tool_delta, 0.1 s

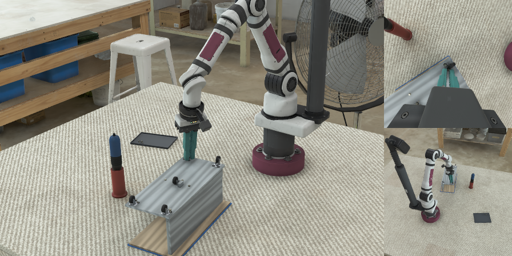R -32 742 1469, -7 98 18, 92 0 39, 6. Camera 887, -1 41 91, 100 3 0

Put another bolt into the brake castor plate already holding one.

R500501501500500500497
